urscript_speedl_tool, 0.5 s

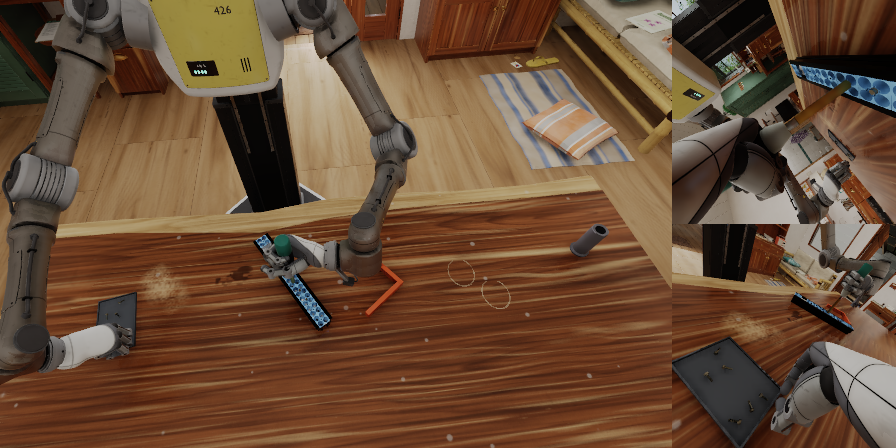R -542 835 221, -11 99 4, 86 8 51, 0, tips 18 40 123, 19 62 124, 7 47 80, -11 43 71. L -182 699 342, -82 5 -57, 57 -3 -82, 0, tips 22 -63 116, 22 -40 74, 6 -39 73, -10 -36 67. Base. Camera 869, -2 83 56, 100 2 0

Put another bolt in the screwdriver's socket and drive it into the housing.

speedl(in_tool([0.000, 0.000, 0.000, 0.00, 0.00, 0.00]), a=5) # right
rq_move(255) # right
set_thumb([0.000, 0.000, 0.000]) # right
set_index([0.000, 0.000, 0.000]) # right
set_middle([0.000, 0.000, 0.000]) # right
set_ring([0.000, 0.000, 0.000]) # right
speedl(in_tool([-0.001, -0.067, 0.002, -0.02, 0.03, 0.52]), a=5) # left
rq_move(255) # left
set_thumb([0.000, 0.000, 0.000]) # left
set_index([0.000, 0.000, 0.000]) # left
set_middle([0.000, 0.000, 0.000]) # left
set_ring([0.000, 0.000, 0.000]) # left
set_base([0.000, 0.000, 0.000])
